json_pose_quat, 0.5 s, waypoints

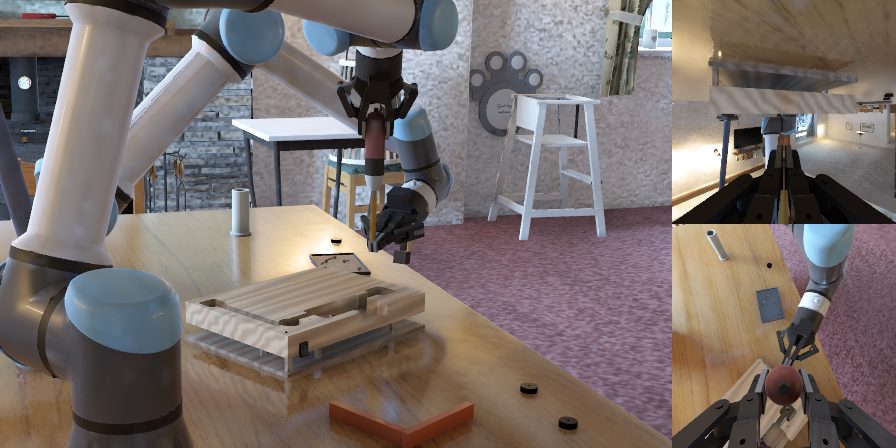R 544 117 318, 15 44 -88, 94 -34 0, 33. L 563 141 110, -69 -69 -24, 71 -71 -1, 2. Camera -56 -1439 525, 32 92 -22, 95 -32 2
{"right": {"position": [0.544, 0.117, 0.318], "rotation": [0.140, -0.794, -0.559, -0.195], "gripper": 0.033}, "left": {"position": [0.563, 0.141, 0.110], "rotation": [0.234, 0.726, 0.304, -0.571], "gripper": 0.002}}

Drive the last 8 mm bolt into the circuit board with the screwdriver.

{"right": {"position": [0.546, 0.117, 0.318], "rotation": [0.162, -0.710, -0.662, -0.175], "gripper": 0.023}, "left": {"rotation": [0.233, 0.725, 0.304, -0.572], "gripper": 0.000}}
